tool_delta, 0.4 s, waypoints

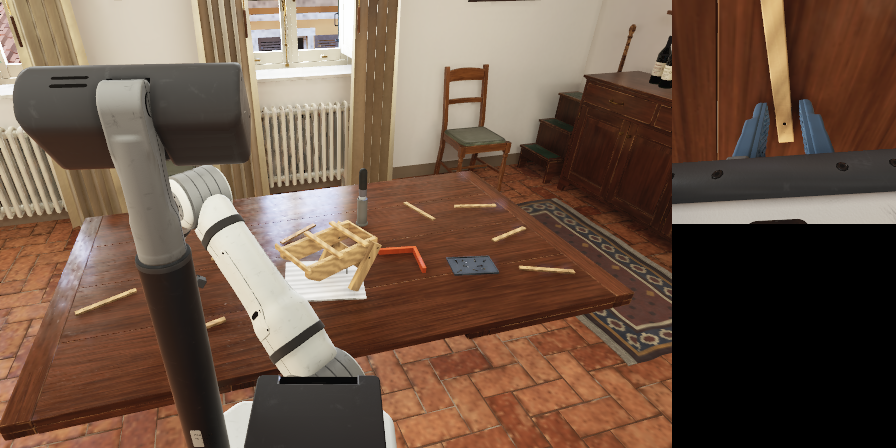R -431 857 887, 0 100 -1, 52 0 -86, 28. Base. Camera 874, 0 50 86, 100 0 0

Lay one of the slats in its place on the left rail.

R500500501500501501483
